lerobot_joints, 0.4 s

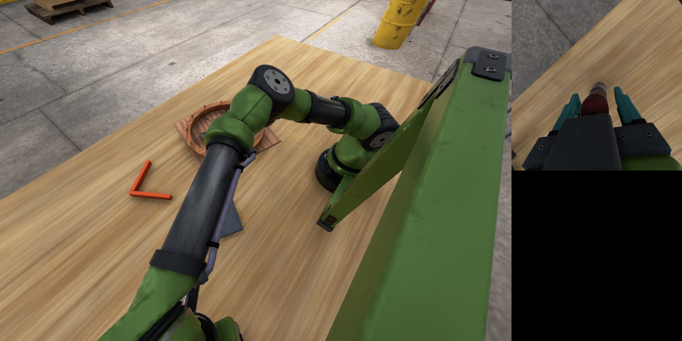R joints -47 64 78 71 -74 85 -63, 0 554 149, -31 17 -94, 50 87 0, 63. Camera 23 444 534, 34 -44 -83, -79 -61 0
{"j1.pos": -46.8, "j2.pos": 63.9, "j3.pos": 78.3, "j4.pos": 70.6, "j5.pos": -73.7, "j6.pos": 85.3, "j7.pos": -62.5, "grip.pos": 67}

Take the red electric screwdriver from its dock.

{"j1.pos": -47.4, "j2.pos": 64.4, "j3.pos": 78.0, "j4.pos": 70.8, "j5.pos": -73.8, "j6.pos": 84.3, "j7.pos": -61.7, "grip.pos": 64}
